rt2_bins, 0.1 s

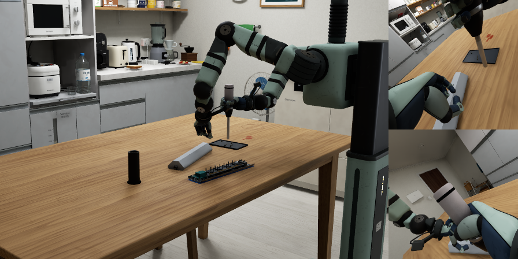R 421 190 980, -33 94 0, 94 33 3, 0, tips 12 41 100, 18 42 103, 4 30 97, -10 37 99. L 452 256 841, -13 -28 -95, -91 42 0, 2, tips 15 -28 90, 15 -50 91, 5 -37 62, -9 -34 55. Base. Camera -774 1752 1326, 64 -74 -23, -75 -66 1

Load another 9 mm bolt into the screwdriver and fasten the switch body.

0 128 128 128 128 128 128 255 128 128 128 128 128 128 128 128 128 128 128 128 128 128 128 128 128 128 248 128 128 128 128 128 128 128 128 128 128 128 128 136 109 128
